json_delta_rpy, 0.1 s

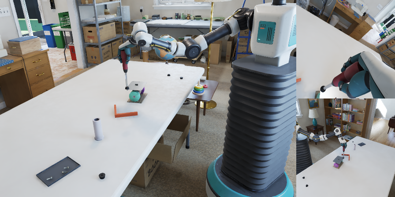R 585 -567 273, 4 -7 -100, 25 -96 7, 23, tips 16 30 123, 23 67 125, 7 69 125, -10 43 56, -22 42 51. Base. Camera 1284 648 682, -52 -74 -43, -81 59 -4

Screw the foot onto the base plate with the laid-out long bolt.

{"arm": {"grip": 0.08}}
